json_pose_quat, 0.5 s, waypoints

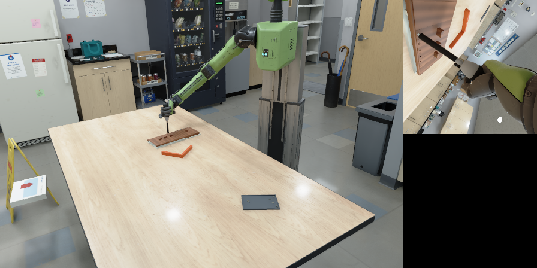R 405 -589 162, 91 -41 -5, 41 91 -4, 0, tips 35 64 102, 20 38 67, 6 37 67, -9 34 60. Base. Camera 1699 635 778, -75 -53 -40, -56 83 -4
{"arm": {"position": [0.405, -0.589, 0.162], "rotation": [0.670, 0.141, 0.711, -0.158], "gripper": 0.000, "thumb": [0.035, 0.064, 0.102], "index": [0.020, 0.038, 0.067], "middle": [0.006, 0.037, 0.067], "ring": [-0.009, 0.034, 0.060]}, "base": [0.000, 0.000, 0.000]}

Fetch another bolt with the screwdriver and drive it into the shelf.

{"arm": {"position": [0.406, -0.589, 0.162], "rotation": [0.669, 0.144, 0.712, -0.159], "thumb": [0.035, 0.065, 0.101], "index": [0.021, 0.044, 0.057], "middle": [0.005, 0.046, 0.059], "ring": [-0.010, 0.044, 0.053]}}
